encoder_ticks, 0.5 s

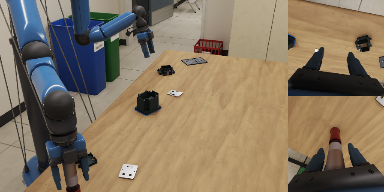R joints 41 43 49 0 -85 -1, 544 -621 150, 8 -7 -99, 65 76 0, 66. L joints 29 -9 126 8 -104 -27, 385 353 174, 27 0 -96, 1 100 0, 66. Torso joints 737. Base. Camera 982 -1131 737, -35 82 -46, 92 39 -2
2519,2533,2608,2051,1083,2036,66,2377,1950,3481,2136,865,1746,66,737,0,0,2048

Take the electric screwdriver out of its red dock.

2518,2534,2604,2050,1086,2037,18,2376,1951,3481,2135,864,1746,66,736,0,0,2048
